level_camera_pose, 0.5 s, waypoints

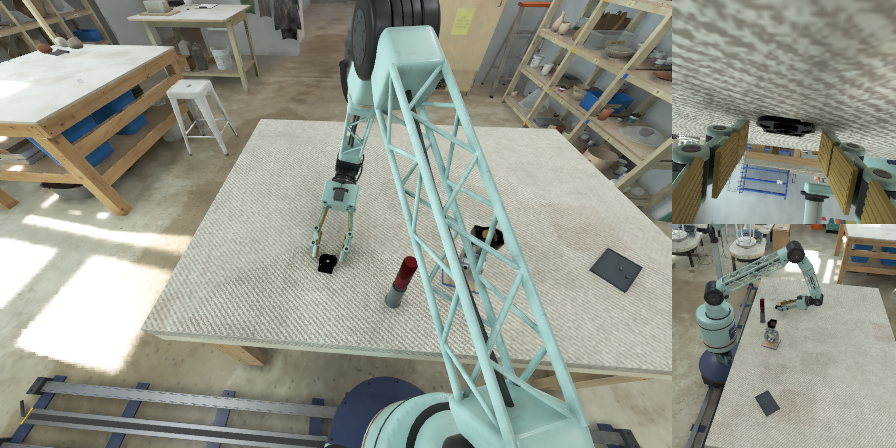R -23 659 426, -20 43 -88, 97 0 -22, 76. Base. Head 12 50. Camera 686, 0 77 64, 100 0 0
R494665356480543412597500478076 B500500500 E500500

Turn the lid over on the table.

R494665356479542412597500476054
